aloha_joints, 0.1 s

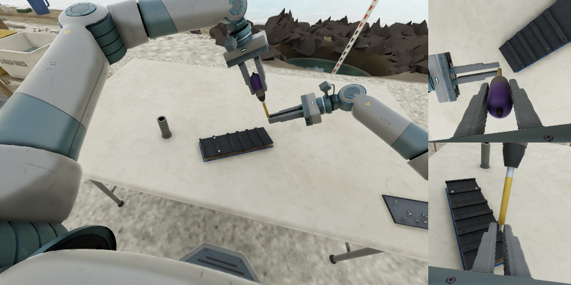R joints 66 39 -67 81 -59 62 -65, 684 -89 875, -1 85 -53, 100 1 0, 11. L joints 101 23 -93 81 115 -70 56, 685 -10 1003, 1 -47 -88, -1 88 -47, 33. Torso joints 615. Base. Head 14 50. Camera 132 18 1336, 62 16 -77, 24 -97 0
[1.767, 0.405, -1.615, 1.408, 2.003, -1.214, 0.977, 0.26, 1.155, 0.686, -1.165, 1.416, -1.030, 1.083, -1.135, 0.09, 0.615, 0.000, 0.000, 0.000, 0.245, 0.873]

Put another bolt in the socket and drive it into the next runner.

[1.778, 0.414, -1.606, 1.407, 2.012, -1.229, 0.973, 0.00, 1.154, 0.686, -1.164, 1.416, -1.030, 1.083, -1.136, 0.13, 0.615, 0.000, 0.000, 0.000, 0.242, 0.874]
